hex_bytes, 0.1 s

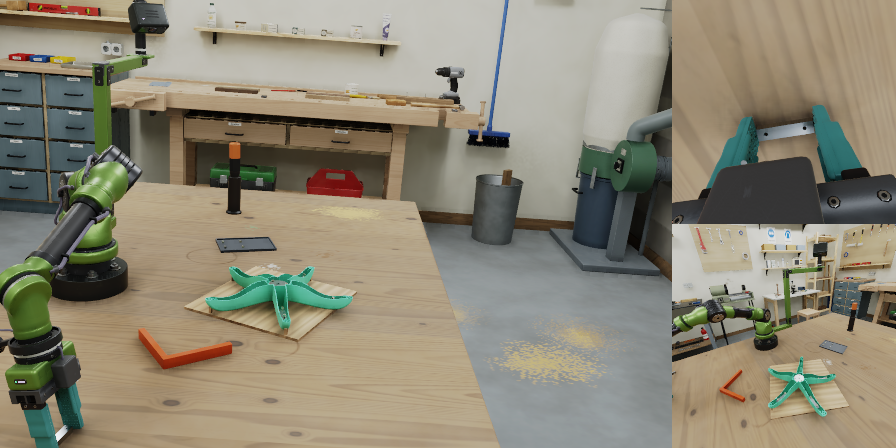R -355 610 857, 20 98 -4, -20 0 -98, 53. Camera 626, 2 30 95, 100 -7 0

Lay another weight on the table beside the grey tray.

800800800800800800909
